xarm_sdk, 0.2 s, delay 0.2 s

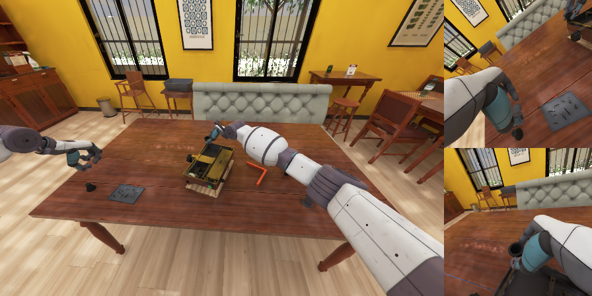R 972 84 133, 5 67 -74, 100 -8 -1, 12, tips 22 36 153, 24 80 155, 9 56 78. L 702 593 181, 0 0 -100, -98 17 0, 1, tips 24 -42 133, 27 -74 135, 9 -54 93. Base. Head 0 38. Camera 216 0 661, 79 0 -62, 0 -100 0
right.set_servo_cartesian([971.8, 84.3, 132.6, -179.4, -41.9, 85.1])
right.set_gripper_position(85)
right.move_thumb(22.2, 35.7, 152.9)
right.move_index(23.6, 79.9, 154.6)
right.move_middle(8.7, 56.2, 78.4)
left.set_servo_cartesian([702.0, 593.4, 181.2, -179.9, -0.1, -99.9])
left.set_gripper_position(10)
left.move_thumb(24.2, -42.3, 133.4)
left.move_index(26.9, -74.1, 135.1)
left.move_middle(8.8, -53.9, 93.0)
base.move(0.0, 0.0, 0.0)
head.move(0.0, 38.0)

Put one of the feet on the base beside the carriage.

right.set_servo_cartesian([971.9, 84.3, 131.0, -179.4, -41.9, 85.1])
right.set_gripper_position(86)
right.move_thumb(22.3, 34.7, 152.9)
right.move_index(23.5, 81.1, 154.6)
left.set_servo_cartesian([701.8, 593.5, 181.3, -179.9, -0.1, -99.9])
left.set_gripper_position(6)
left.move_thumb(24.1, -42.6, 132.8)
left.move_index(26.7, -74.4, 135.0)
left.move_middle(8.8, -54.0, 93.1)
base.move(0.0, 0.2, 0.0)
head.move(-0.1, 38.2)
